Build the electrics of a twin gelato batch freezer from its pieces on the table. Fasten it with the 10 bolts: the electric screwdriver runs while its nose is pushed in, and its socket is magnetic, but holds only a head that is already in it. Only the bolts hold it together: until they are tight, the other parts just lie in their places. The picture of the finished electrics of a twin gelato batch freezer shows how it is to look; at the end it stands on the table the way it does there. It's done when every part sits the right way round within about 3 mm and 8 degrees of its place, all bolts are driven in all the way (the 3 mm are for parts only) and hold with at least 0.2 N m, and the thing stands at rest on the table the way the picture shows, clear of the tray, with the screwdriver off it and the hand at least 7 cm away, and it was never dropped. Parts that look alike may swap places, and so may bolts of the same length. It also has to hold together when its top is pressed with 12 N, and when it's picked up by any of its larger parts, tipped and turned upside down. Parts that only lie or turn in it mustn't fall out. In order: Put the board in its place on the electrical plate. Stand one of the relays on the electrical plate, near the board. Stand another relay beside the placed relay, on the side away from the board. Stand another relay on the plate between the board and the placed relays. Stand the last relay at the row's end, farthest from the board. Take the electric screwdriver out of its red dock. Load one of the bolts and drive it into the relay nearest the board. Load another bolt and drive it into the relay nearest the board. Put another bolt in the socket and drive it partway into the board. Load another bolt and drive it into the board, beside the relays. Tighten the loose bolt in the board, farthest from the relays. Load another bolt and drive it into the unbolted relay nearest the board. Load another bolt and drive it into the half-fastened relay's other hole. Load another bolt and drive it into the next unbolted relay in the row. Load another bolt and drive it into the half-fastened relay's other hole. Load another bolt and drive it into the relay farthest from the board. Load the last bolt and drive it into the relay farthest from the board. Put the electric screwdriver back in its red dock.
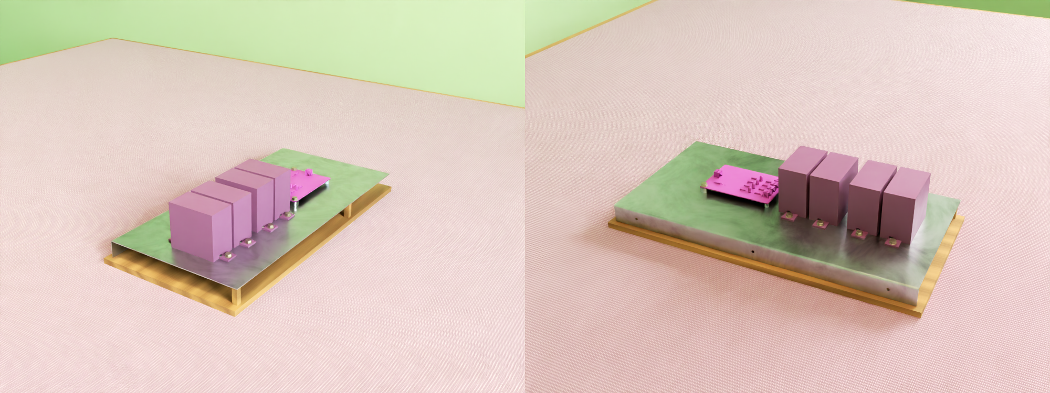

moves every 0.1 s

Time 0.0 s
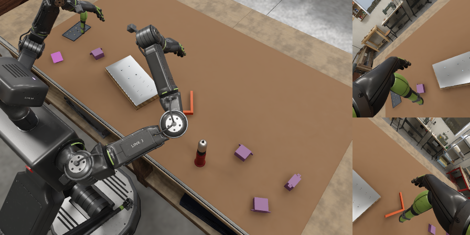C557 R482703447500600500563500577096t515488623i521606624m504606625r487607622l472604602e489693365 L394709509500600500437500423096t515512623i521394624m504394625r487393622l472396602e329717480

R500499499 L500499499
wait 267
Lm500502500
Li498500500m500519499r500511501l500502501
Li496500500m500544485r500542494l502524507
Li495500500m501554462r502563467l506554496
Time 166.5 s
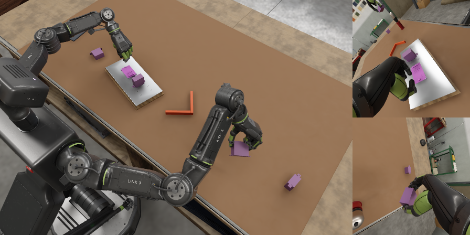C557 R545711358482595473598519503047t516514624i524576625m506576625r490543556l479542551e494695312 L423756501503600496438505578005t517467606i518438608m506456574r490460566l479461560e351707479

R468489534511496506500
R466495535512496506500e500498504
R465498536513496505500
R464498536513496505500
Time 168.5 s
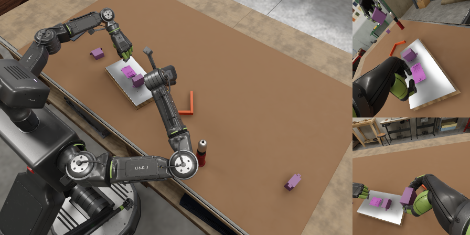C557 R471718441455574550583515553046t516514624i524576625m506576625r490543556l479542551e497704334 L423757501503600496438505578005t517467606i518438608m506456574r490460566l479461560e350708479

R474533528511498501500
R473535527511498501500
R473537527511498500500
R475536525510498500500
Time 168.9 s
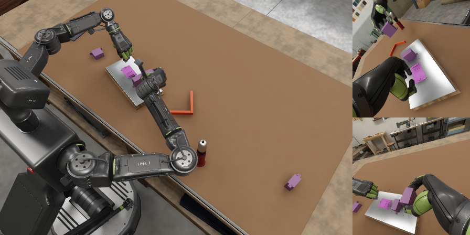C557 R461731452453566559582508557046t516514624i524576625m506576625r490543556l479542551e497715342 L423756501503600496438505578005t517467606i518438608m506456574r490460566l479461560e350708479

R478535522509499501500
R482533518507500501500
R486531514505500500500t500513499e492525511
R490529509504499500500
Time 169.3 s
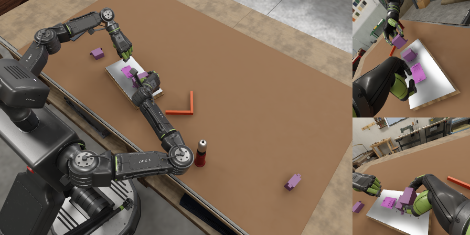C557 R452746461451558565581502559046t515514624i524576625m506576625r490543556l479542551e494727349 L423756501503600496438505578005t517467606i518438608m506456574r490460566l479461560e350708479

R494526505
R498523502t501514498
R499516501
R499512500
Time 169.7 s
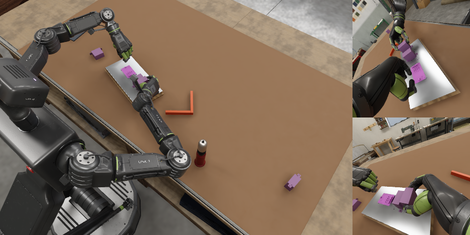C557 R451756462450558565580502559046t515514624i524576625m506576625r490543556l479542551e491734349 L423756501503600496438505578005t517467606i518438608m506456574r490460566l479461560e350707479

R499508500
hold
R500500499
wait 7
Rt502514498
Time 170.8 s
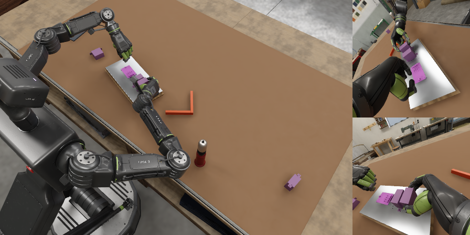C557 R451758462451558565580502559046t515514624i524576625m506576625r490543556l479542551e491736349 L423756501503600496438505578005t517467606i518438608m506456574r490460566l479461560e350707479

hold
hold
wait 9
R499500499
R499501500
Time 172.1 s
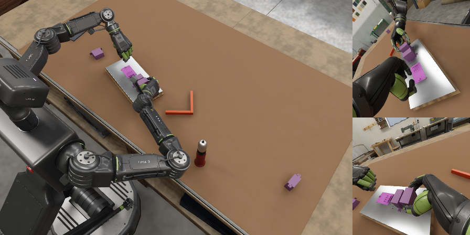C557 R451758462451558565580502559046t516514624i524576625m506576625r490543556l479542551e491736349 L423756501503600496438505578005t517467606i518438608m506456574r490460566l479461560e350707479

R499501500501500499500e500500502
R498502501
R498502501
R498502501
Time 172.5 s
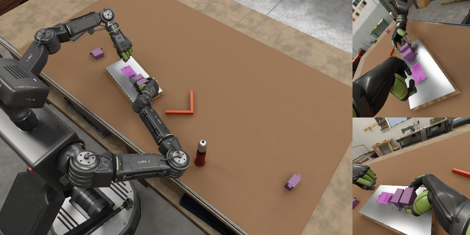C557 R451759463451558566580501559046t516514624i524576625m506576625r490543556l479542551e491737350 L423756501503600496438505578005t517467606i518438608m506456574r490460566l479461560e350708479

R499503500
R499503500501500500500
R499502500
R499501500
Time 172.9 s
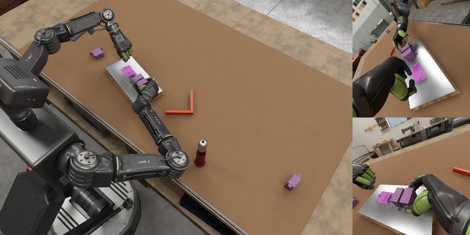C557 R450761464451557566580500559046t516514624i524576625m506576625r490543556l479542551e490738350 L423756501503600496438505578005t517467606i518438608m506456574r490460566l479461560e350707479

R499501499
R500501499t501514498
R500501499
hold
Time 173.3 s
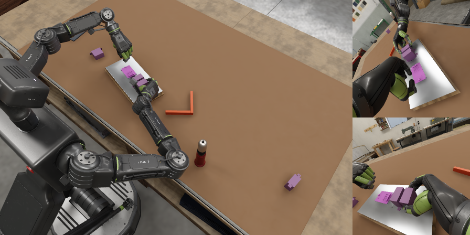C557 R450761464451557566580500559046t516514624i524576625m506576625r490543556l479542551e490739350 L423756501503600496438505578005t517467606i518438608m506456574r490460566l479461560e350708479

R499501499t500514498m500493499
Ri500493499m500493499
R500499499
Rt500513498
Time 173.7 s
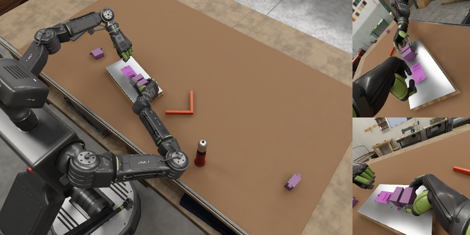C557 R450762464451557566580500559041t516517624i524573625m507574625r490544556l479542551e490739349 L423756501503600496438505578005t517467606i518438608m506456574r490460566l479461560e350708479

hold
Ri499495499
hold
hold
hold
hold
hold
hold
hold
hold
Rt501513498
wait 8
Rt501512498
R499499499t500506500i500497500m500497500
Rt500499500i500501500m500501500
Rt500498500i500502500m500502500
Rt500496500i500504500m500504500
Rt500489500i500513500m500513500r500499503l500499502
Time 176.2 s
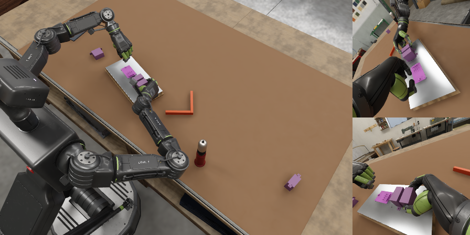C557 R450762463451557566580500559046t516515624i524575625m507576625r490544556l479542551e490739349 L423756501503600496438505578005t517467606i518438608m506456574r490460566l479461560e350708479

Rt500487500i500516500m500516500r500497506l500499504
Rr500497507l500499504
Rr500498506l500499505
Rr500500504l500499504
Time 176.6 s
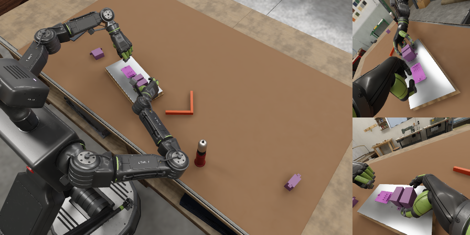C557 R450762464451557566580500559074t516502624i524591625m507591625r490540564l479540557e490739350 L423756501503600496438505578005t517467606i518438608m506456574r490460566l479461560e350708479

Rl500499503
R500496499
R500493498r500500501l500500501
R501488497
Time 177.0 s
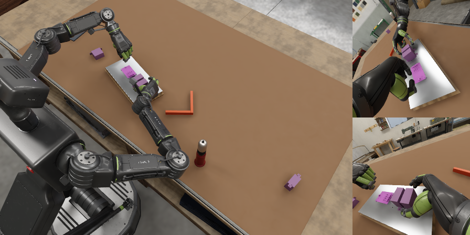C557 R450760463451557566580500560074t516502624i524591625m507592625r490541566l479539559e490738349 L423756501503600496438505578005t517467606i518438608m506456574r490460566l479461560e350708479

R502483497
R502479497
R502478496
R502482496
